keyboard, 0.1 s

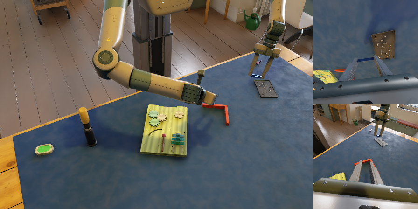R 246 798 888, 47 62 63, 81 -1 -59, 28. L 556 880 1149, -23 92 -31, 97 21 -11, 63. Base. Camera 1736, 0 69 72, 100 0 0

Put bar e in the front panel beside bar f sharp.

R> w1 L> a19 r4 s14 k3 e2 x10
